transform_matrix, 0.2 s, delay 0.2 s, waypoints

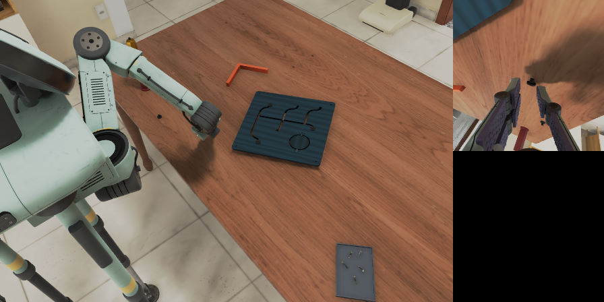R 571 146 52, 20 53 -82, -94 -14 -32, 24. Base. Camera 178 -699 1014, 31 57 -76, 80 -58 -11
matrix: 0.282 -0.939 0.199 0.571 -0.835 -0.138 0.532 0.146 -0.472 -0.316 -0.823 0.052; gripper: 0.024
base: 0.000 0.000 0.000

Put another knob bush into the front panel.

matrix: 0.247 -0.951 0.188 0.571 -0.869 -0.132 0.477 0.147 -0.428 -0.281 -0.859 0.051
